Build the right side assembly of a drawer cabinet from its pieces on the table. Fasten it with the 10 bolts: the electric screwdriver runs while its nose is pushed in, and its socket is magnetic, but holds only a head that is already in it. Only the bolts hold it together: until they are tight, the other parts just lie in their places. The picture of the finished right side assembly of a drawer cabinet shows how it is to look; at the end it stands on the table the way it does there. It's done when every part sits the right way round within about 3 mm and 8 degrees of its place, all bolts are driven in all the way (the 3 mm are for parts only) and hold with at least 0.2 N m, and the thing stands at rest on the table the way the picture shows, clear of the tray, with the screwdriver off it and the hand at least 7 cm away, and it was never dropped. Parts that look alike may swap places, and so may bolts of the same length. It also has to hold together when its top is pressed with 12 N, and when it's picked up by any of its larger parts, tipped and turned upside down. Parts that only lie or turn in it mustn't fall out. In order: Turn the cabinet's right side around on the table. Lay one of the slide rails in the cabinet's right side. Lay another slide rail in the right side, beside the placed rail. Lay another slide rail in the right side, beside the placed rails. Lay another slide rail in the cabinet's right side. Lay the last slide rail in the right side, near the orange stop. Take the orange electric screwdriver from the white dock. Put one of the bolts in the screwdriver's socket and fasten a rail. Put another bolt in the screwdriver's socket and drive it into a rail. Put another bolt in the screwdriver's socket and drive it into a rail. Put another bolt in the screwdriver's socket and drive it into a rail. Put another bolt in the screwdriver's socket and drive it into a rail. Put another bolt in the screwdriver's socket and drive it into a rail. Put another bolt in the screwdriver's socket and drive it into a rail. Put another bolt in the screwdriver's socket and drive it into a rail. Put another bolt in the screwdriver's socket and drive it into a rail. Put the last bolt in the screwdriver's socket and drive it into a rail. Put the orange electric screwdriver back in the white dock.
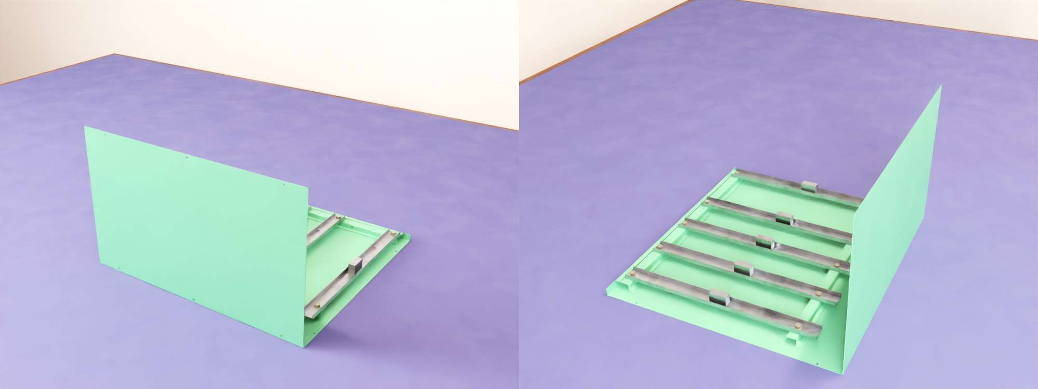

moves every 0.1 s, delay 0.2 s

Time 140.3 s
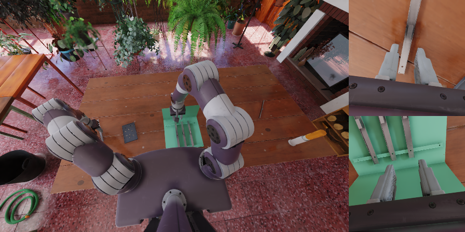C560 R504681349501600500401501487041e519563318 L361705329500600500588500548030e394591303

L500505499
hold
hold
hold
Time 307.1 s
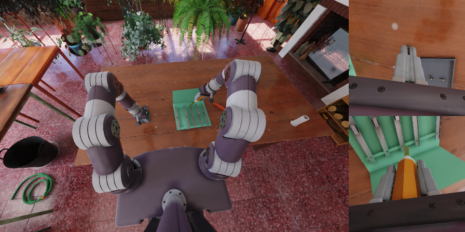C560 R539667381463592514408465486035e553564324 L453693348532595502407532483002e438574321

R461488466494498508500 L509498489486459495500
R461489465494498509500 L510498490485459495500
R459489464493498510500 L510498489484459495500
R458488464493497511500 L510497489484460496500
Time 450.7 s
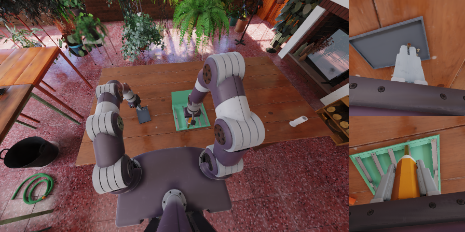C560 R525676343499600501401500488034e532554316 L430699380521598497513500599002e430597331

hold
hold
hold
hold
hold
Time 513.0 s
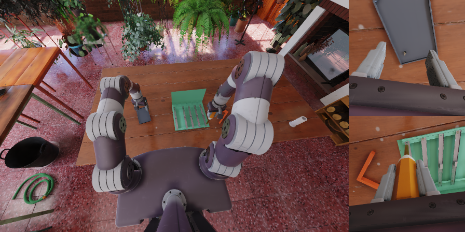C560 R561670349499600501401499488033e553552313 L436695377501600499401501514070e441586329

hold
hold
hold
hold
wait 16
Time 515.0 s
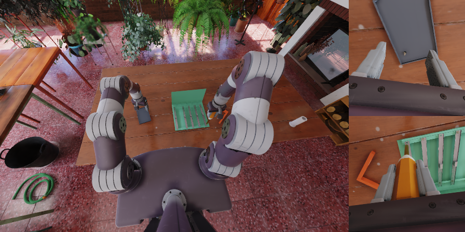C560 R561670349499600501401499488033e553552313 L436695377501600499401501514070e441586329

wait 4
L499499499500500500460
R499500498 L500504501500498500460
R498503496 L502512505501496500460
R498505496 L502517508501494501479
R499506498 L502519508501493501500
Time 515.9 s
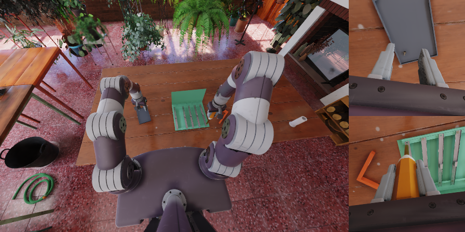C560 R560671348499600501401499488033e553553313 L436697378501600500401501511018e441589330

R499505500 L501517506501495500500
R499503500 L500514503501497500500
R499502499 L500510501
R499501498 L500508499
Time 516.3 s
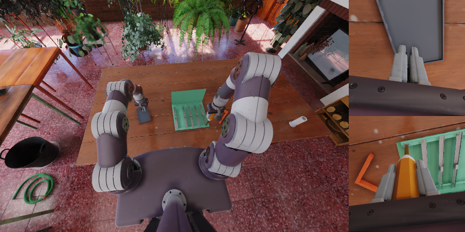C560 R560673348499600501401499488033e553554315 L437705381500600500400500504008e441597332

R500500499 L500506499
R500500499 L499505499
L499503500
hold
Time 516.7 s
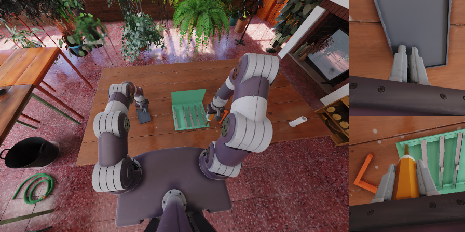C560 R560674348499600501401500488033e553555316 L437708381500600500400500503008e442600333

R500499499
hold
hold
hold
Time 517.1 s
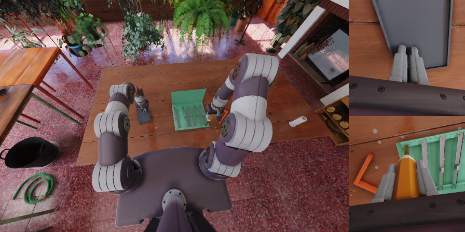C560 R560675348499600501401499488033e553555316 L437708381500600500400500503008e441600333

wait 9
R499499498
R500500498
R500501498
R500502499
R500503499
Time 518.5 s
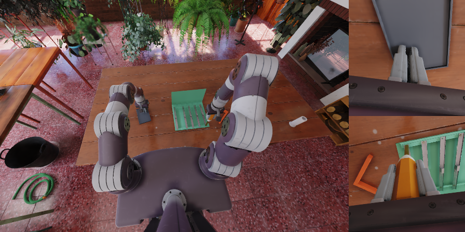C560 R560675348499600501401499488033e554556316 L437708381500600501400500503008e442600333

R500502499
hold
hold
R500501498
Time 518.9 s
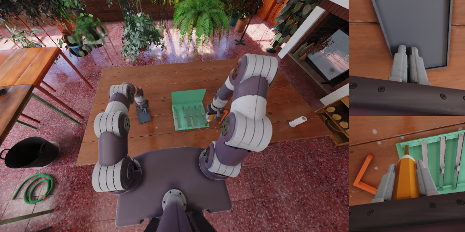C560 R560676348499600501401499488033e554556316 L437708381500600501400500503008e442600333

R499501498500500500500
R499501498
R499502498
hold
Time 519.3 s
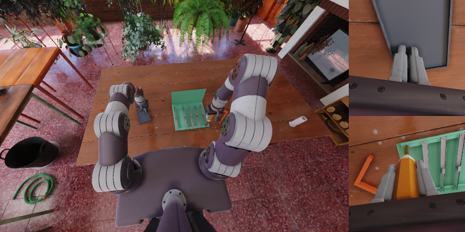C560 R560676348501600501401501488033e553556316 L437708381500600501400500503008e442600333

hold
hold
hold
R499502499
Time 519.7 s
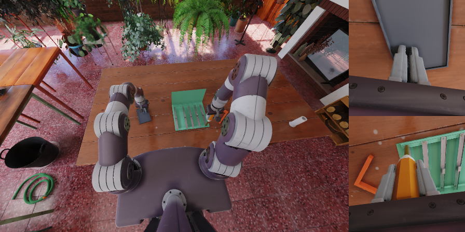C560 R560676348501600501401501488033e553556316 L437708381500600501400500503008e442600333

L500499499
hold
R499501499
hold
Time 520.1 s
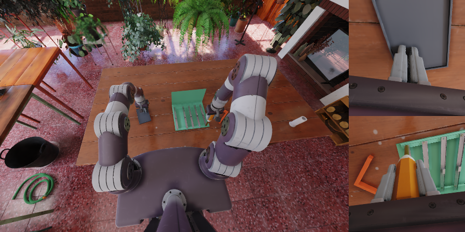C560 R560676348501600501401501488033e553556317 L437708381500600501400500503008e442600333

R499502498
hold
hold
R500501498
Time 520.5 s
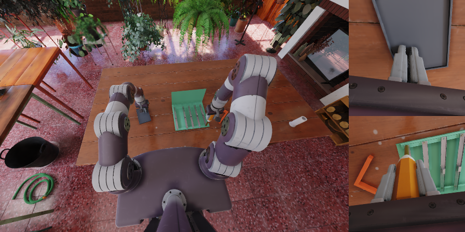C560 R560676348501600501401501488033e553556317 L437708381500600501400500503008e442600333

R500502498
R500502499
hold
hold
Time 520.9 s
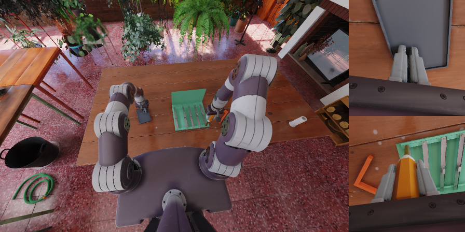C560 R560676348500600501401500488033e554556317 L437708381500600501400500503008e442600333

R499502498
hold
hold
R499502499
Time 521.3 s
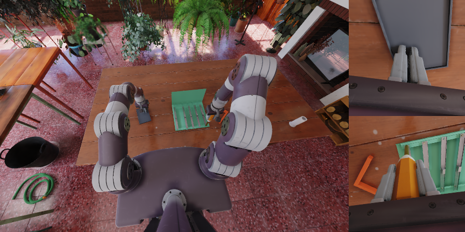C560 R560677348500600501401501488033e554556317 L437708381500600501400500503008e442600333

hold
hold
hold
hold
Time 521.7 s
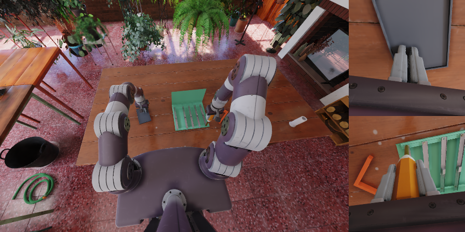C560 R560677348501600501401501488032e553557317 L437708381500600501400500503008e442600333

R499502498
hold
hold
hold
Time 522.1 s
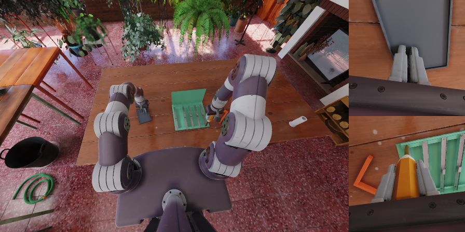C560 R560677348500600501401501488033e553557317 L437708381500600501400500503008e442600333

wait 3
R499503499
hold
R499502498
hold
hold
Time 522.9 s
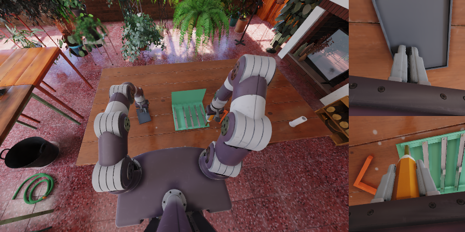C560 R560677348501600501401501488033e553557317 L437708381500600501400500503008e442600333

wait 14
R500500499 L500500499
R501498499 L500501499
R502498499500500502500
R504499500500500504500
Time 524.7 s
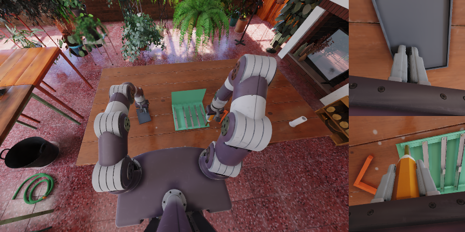C560 R560676348500600501401500488033e554556317 L437708381500600501400500503008e442600333

R507500500499500506500
R508500500499500507500
R510501500499500507500
R510501500499500507500
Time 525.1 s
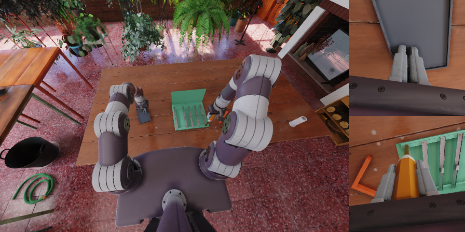C560 R562676348490599500401490488033e558557317 L437708381500600500400500503008e441600333

R511501500499500507500
R510501500499501507500
R510501501499501507500 L500501499
R510502501499500507500
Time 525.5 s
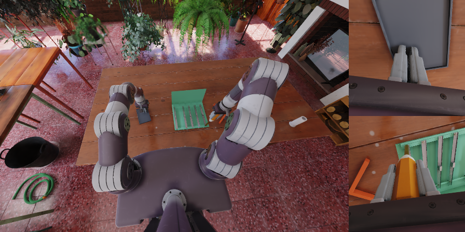C560 R567677349476597498404476489033e566561317 L437708381500600500400500503008e441600333

R509501501500500507500
R508501500500500506500
R506500500500500503500
R503499500500500501500
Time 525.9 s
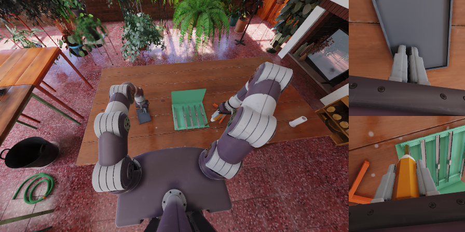C560 R570678349464593496407464489033e572566319 L437708381500600500400500503008e441600333

R502497500500500500500
R502495500
R501492499501500500500
R500489499
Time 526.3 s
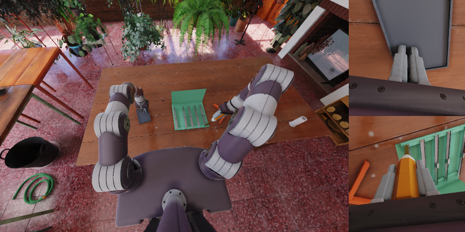C560 R571677350461592496408461489033e574566319 L437708381500600500400500503008e441600333

R499491499
hold
hold
hold
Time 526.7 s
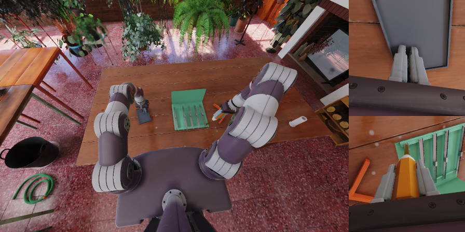C560 R572675350462592497408462489033e573564318 L437708381500600500400500503008e441600333

hold
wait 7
R497493499 L500500499500500500492
R492484499 L500499499
R481477500500500502500
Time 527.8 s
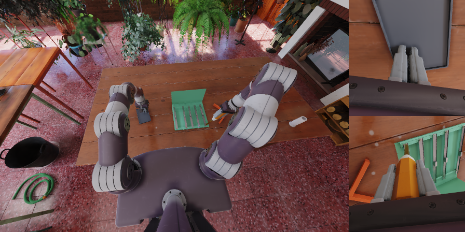C560 R571674349462592497408461489033e573564317 L437708381500600500400500503006e441600333

R466477499499500504500 L499498499500500499500
R454479499499500505500
R448482500499500506500 L499499500
R447483500499500508500
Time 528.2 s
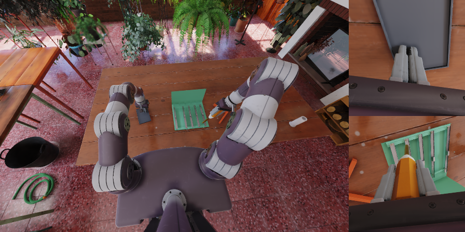C560 R558666350458591496410458489033e565557315 L437708381500600500400500503006e441600333

R448483498499500509500
R449482497499500509500 L500499497
R449483496499500509500 L500499493
R449484495499500508500 L500499490
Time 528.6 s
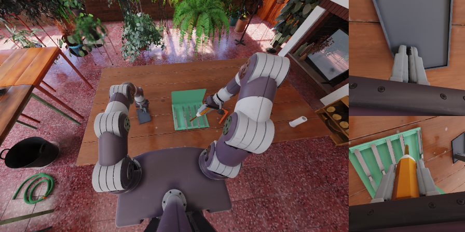C560 R537659349449586495415449490033e556553313 L437708381500600500400500503006e441600333

R450485493500500508500 L499499489
R452484491500500508500 L499499490
R454484490499500507500 L500499490
R461486491499500505500 L500499489
